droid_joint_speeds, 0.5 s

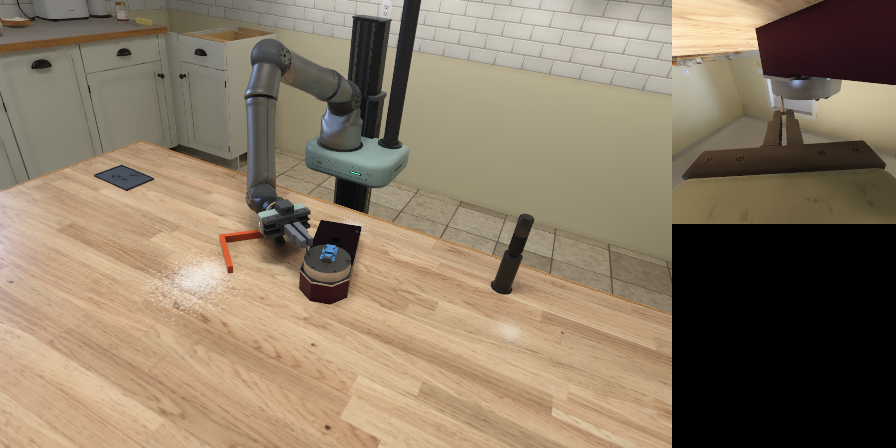R joints 12 60 25 95 112 62 15, 690 249 107, 50 86 5, -87 50 1, 6. Torso joints 430. Base. Camera 1331 615 617, -77 -36 -53, -47 88 8

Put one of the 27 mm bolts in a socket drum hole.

[0.01, 0.00, 0.00, 0.02, 0.00, 0.01, -0.01, 1.00, 0.000, 0.000, 0.000, 0.000]
